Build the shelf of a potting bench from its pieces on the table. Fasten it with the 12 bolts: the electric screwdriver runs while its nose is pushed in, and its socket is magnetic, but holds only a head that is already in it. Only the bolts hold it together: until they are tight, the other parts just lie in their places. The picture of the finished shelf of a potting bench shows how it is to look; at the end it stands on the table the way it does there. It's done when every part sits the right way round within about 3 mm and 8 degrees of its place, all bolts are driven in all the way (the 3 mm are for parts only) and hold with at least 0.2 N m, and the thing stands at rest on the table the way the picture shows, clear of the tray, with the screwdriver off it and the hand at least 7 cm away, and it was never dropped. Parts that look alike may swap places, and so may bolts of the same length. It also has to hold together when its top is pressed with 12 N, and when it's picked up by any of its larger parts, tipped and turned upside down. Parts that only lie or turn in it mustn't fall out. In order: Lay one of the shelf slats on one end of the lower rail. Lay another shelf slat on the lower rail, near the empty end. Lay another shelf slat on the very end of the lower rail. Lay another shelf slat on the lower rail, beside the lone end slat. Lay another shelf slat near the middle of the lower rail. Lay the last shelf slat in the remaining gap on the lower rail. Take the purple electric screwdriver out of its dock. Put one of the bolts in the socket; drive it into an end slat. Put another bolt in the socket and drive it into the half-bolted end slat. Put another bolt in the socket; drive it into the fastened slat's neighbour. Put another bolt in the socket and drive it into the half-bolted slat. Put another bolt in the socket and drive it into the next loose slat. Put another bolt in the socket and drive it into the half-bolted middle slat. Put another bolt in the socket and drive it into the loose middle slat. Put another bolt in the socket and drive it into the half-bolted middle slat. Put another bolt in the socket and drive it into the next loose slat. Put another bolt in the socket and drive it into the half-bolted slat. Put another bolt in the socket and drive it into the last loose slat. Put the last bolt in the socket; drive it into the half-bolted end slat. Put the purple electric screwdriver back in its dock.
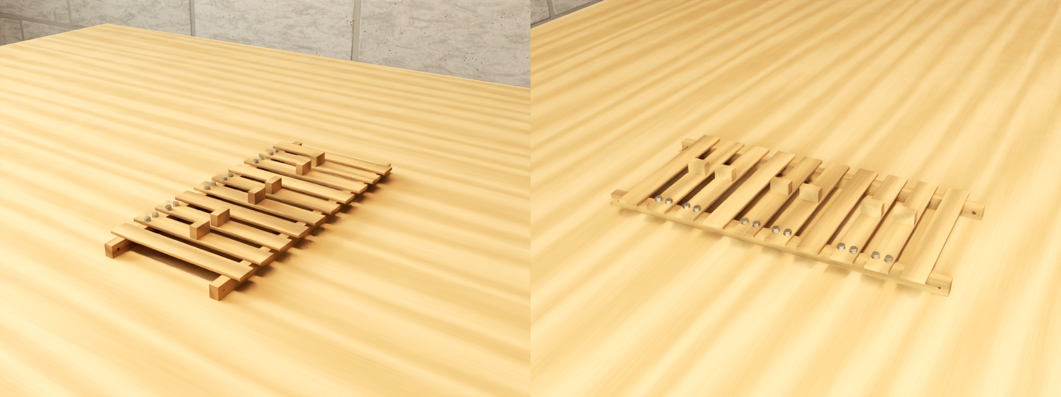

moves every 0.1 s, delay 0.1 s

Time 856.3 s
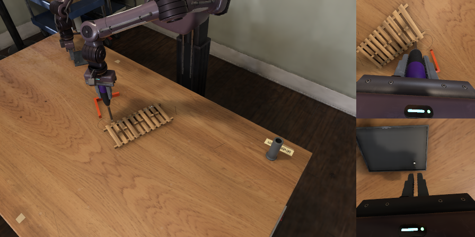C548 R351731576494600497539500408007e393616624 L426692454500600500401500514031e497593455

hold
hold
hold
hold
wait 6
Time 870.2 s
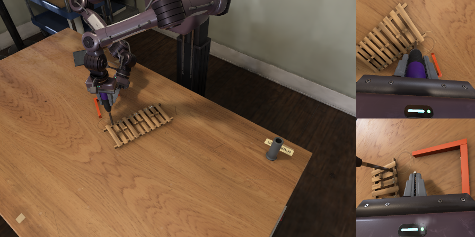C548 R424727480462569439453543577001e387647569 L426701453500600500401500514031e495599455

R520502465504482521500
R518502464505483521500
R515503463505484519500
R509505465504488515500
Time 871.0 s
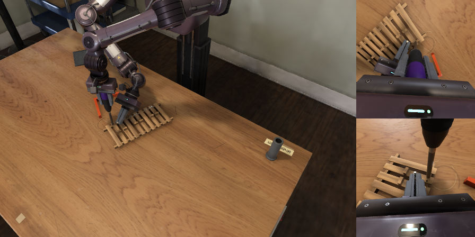C548 R433731450458557429414500551001e402647538 L426701453500600500401500514031e495599455

R497503494
R499503498
R500503500
R501503501
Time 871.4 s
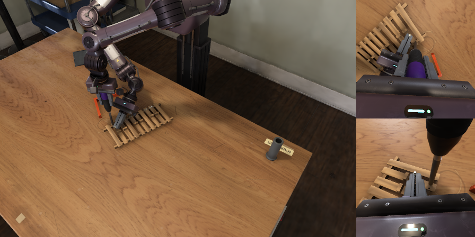C548 R431733446459557429414500550001e403648537 L426701453500600500401500514031e495599455

R501503501
R501503502
hold
hold
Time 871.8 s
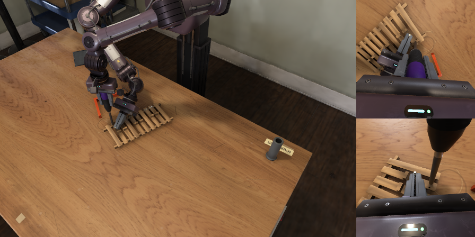C548 R432734446458556429414501551001e404649536 L426701453500600500401500514031e495599455

hold
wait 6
L500503501
L500504501
L500504501
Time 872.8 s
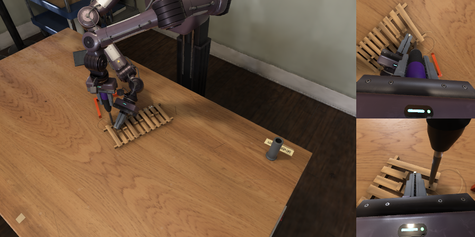C548 R432734446458556429414500551001e404648536 L426701453500600500401500513031e495599455

L501504501
hold
hold
hold
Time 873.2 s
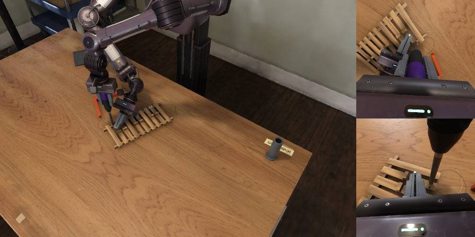C548 R432734446458556429414500551001e404649536 L426701453500600499401500513031e494599455

hold
L500504501
hold
hold
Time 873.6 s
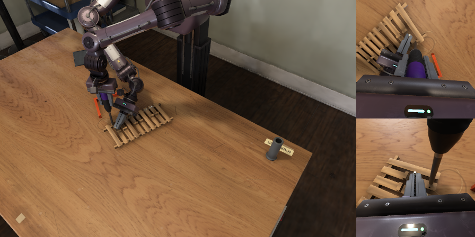C548 R432734446458556429414500551001e404649536 L426701453500600499401500513031e494600455

hold
hold
L501504501
hold
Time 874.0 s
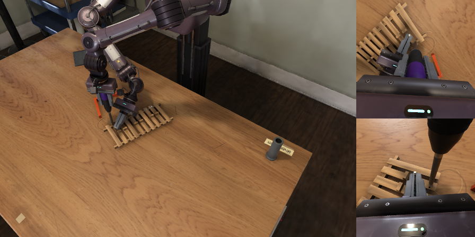C548 R432734446458556429414500551001e404649536 L426701453500600499401500513031e494600455

hold
hold
hold
hold
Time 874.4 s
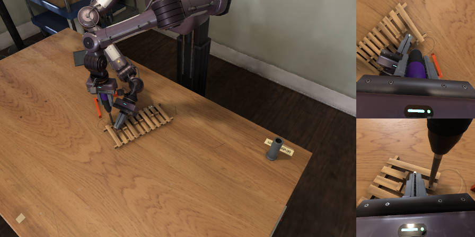C548 R432734446458556428414500551001e404648536 L426702453500600499401500513031e494600455

hold
hold
hold
hold
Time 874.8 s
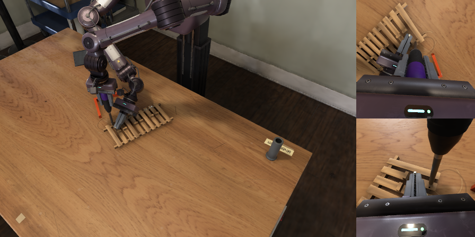C548 R432734446458556429414500551001e404649536 L426702453500600499401500513031e494600455

hold
hold
hold
hold
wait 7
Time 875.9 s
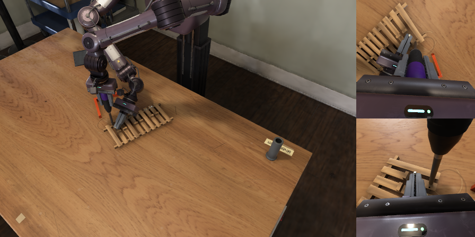C548 R432734446458556429414500551001e404649536 L426702453500600499401500513031e494600455

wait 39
L501502501
L501501501
L501499501
L501498500
L501496500
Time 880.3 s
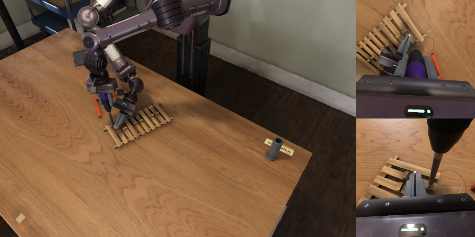C548 R432734446458556429414500551001e404649536 L426701453500600499401500514031e494599455

L501492501
R500502501 L500487501
R500500501 L500484501
R500498501 L501489501
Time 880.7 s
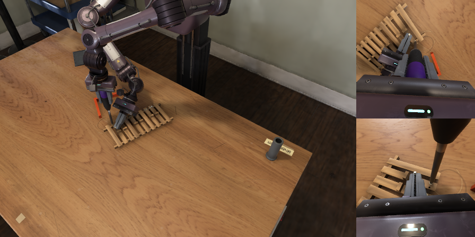C548 R432734446459557429414500550001e403648537 L426698453499600500401499513031e495598455

R500496500
R500492500
R501490502500499500500
R503488508500496500500
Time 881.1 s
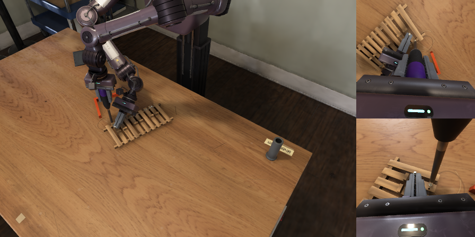C548 R431732446459557429414500550001e403648537 L426696453500600500401500514031e496596455

R505486515500492499500
R507489525499487499500
R509494533498483498500
R509497538496481498500e486475506
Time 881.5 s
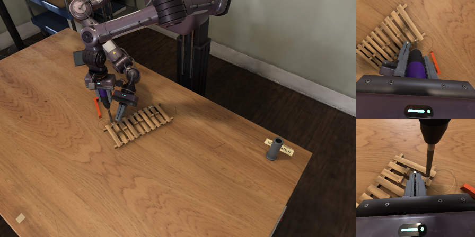C548 R434727454471557423407502536001e396640539 L426696453500600500401500514031e496596455

R509499539495480499500e487490514
R510499540494480499500e485508529 L502495501
R510498540492481499500e483520544 L502491502500501500500
R510499540489482500500e486523549 L503487507500505500500
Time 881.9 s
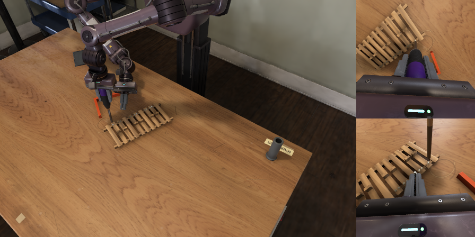C548 R438726471497552414400506507001e390634546 L426695453500600500401500514031e496596455

R511498539488482501500e491520547 L506485514500510500500
R510499536488484501500e495515541 L511484521500517500500
R509500531489487501500e498512532 L516486528500523500500
R508500524491489501500e500510525 L518487531500525500500
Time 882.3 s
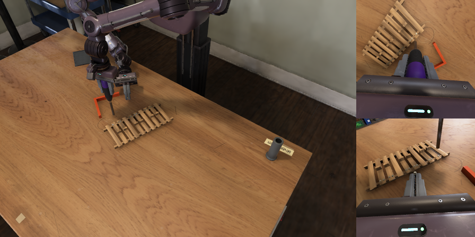C548 R442726488518537409402503482001e386642566 L429689460500600500406500533031e498591455

R507499518492491501500e501509520 L518489532500525500500
R506499509494495501500e501507513 L516490532501526500500
R505500501497498500500 L516491533501526500500
R503500498e501502502 L517491533500526500500e502485507
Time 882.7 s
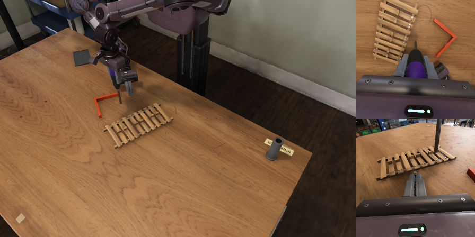C548 R444726494528527408404499471001e386646575 L436685474499600500426499567031e502584455

L517491532500526500500
L516493530500524499500
L513496526500520500500
R501500500 L510499520500516500500
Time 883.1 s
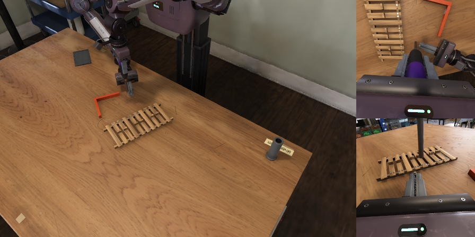C548 R445726493528527408404500471001e386647576 L443682488500600500456500590031e503578458

L508502515501512500500
L505504509501507500500
L503505504500503500500
L502503501
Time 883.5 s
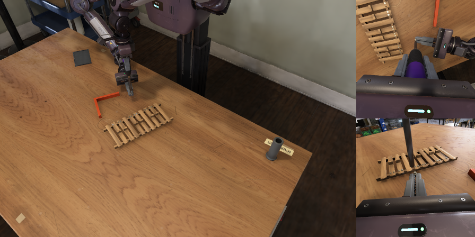C548 R445726493528527408404500471001e386647576 L446684493500600500471500596031e502577459

hold
hold
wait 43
L501499500
L500502499
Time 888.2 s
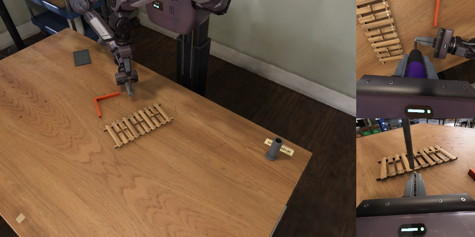C548 R445726493528527408404500471001e386647576 L446684493500600500471500596031e502578459

L500504499
R501499500 L500504500
L499503500
L500502500
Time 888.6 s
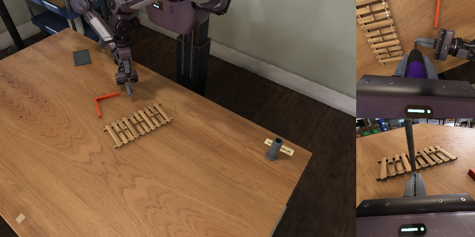C548 R445726493528527408404500471001e386647576 L445686493500600500471500596031e501579459

L501501500
L502501500
L502501500
hold
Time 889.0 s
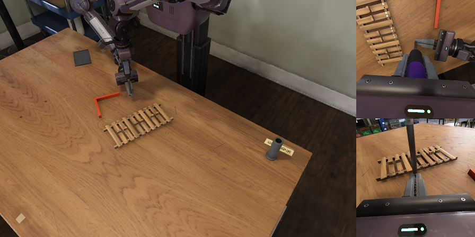C548 R445726493528527408404500471001e386647576 L445688493500600500471500596031e500579459

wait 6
L502500500500499500500
L502500501500488500500
L502500501500474500500e498506498
L501500500500462500500
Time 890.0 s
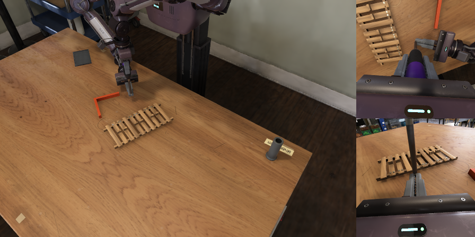C548 R445726493528528408404500471001e386647576 L445688493500600500464500593031e500580459

L502500500500454500500
L502500500500450500500
L503499500500451500500e501513493
L503499500501455500500
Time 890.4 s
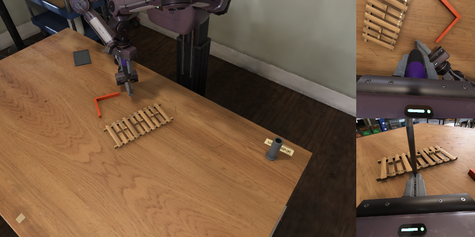C548 R445726493528527408404500471001e386647576 L445688493500600499414500551031e500585456

L502499500500461500500
L502499500500472500500
L502499500500483500500
L502499500500496500500
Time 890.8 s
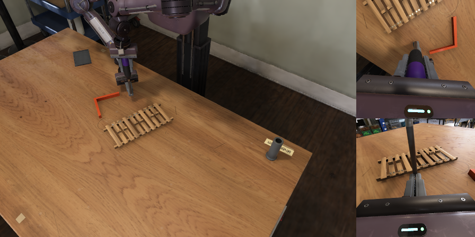C548 R445726493528527408404500471001e386647576 L445688493499600500400499496031e501590453

L501499500500507500500
L501499501500508500500
hold
hold
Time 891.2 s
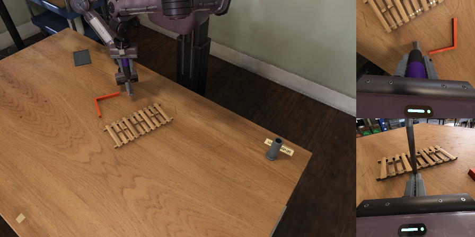C548 R445726493528527408404500471001e386647576 L445688493500600500400500498031e501590453

hold
hold
hold
hold
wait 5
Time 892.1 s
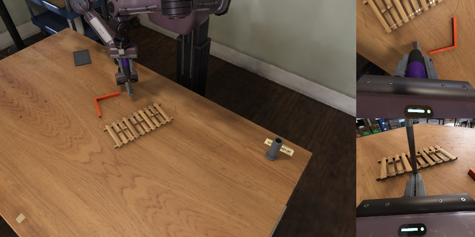C548 R445726493528527408404500471001e386647576 L445688493500600500400500498031e501590453

hold
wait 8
R502499500500499500514
R502499500500499500508
L501499500500500500500
